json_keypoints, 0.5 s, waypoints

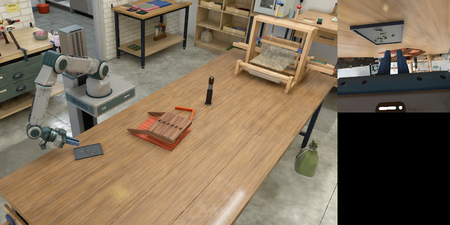R 279 -355 819, 45 71 -54, -85 53 0, 12. Base. Camera 1401 -1061 1863, -50 67 -55, 79 62 4
{"arm": {"points": [225.1, -440.2, 883.7, 292.8, -363.1, 819.5, 265.7, -346.0, 819.3]}, "base": [0.0, 0.0, 0.000]}

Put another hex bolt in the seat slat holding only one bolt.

{"arm": {"points": [215.7, -442.5, 857.3, 288.7, -367.2, 796.7, 262.5, -348.7, 796.6]}}
